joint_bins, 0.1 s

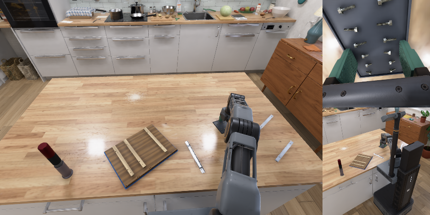R joints 26 77 37 0 66 48, 630 -278 15, 0 0 -100, -96 -27 0, 73. Torso joints 469. Base. Camera 22 161 743, 73 -5 -68, -7 -100 0

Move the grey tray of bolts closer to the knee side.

128 128 127 128 129 128 255 128 128 128 128
